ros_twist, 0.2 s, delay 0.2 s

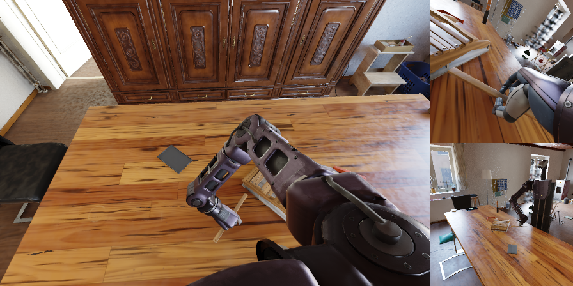R 272 -168 66, 6 -24 -97, -89 -46 6, 5, tips 14 26 90, 15 49 92, 6 38 53, -9 36 47, -19 35 43. Base. Head -24 53. Camera 119 -32 781, 55 -24 -80, -41 -91 0

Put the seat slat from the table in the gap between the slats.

twist: {linear: {x: -0.002, y: 0.000, z: 0.152}, angular: {x: 0.00, y: 0.00, z: 0.00}}
gripper: {position: 0.000}
thumb: {thumb_x: 0.000, thumb_y: 0.000, thumb_z: 0.000}
index: {index_x: 0.000, index_y: 0.000, index_z: 0.000}
middle: {middle_x: 0.000, middle_y: 0.000, middle_z: 0.000}
ring: {ring_x: 0.000, ring_y: 0.000, ring_z: 0.000}
little: {little_x: 0.000, little_y: 0.000, little_z: 0.000}
cmd_vel: {linear: {x: 0.000, y: 0.000}, angular: {z: 0.00}}
head: {pan: 0.00, tilt: 0.00}
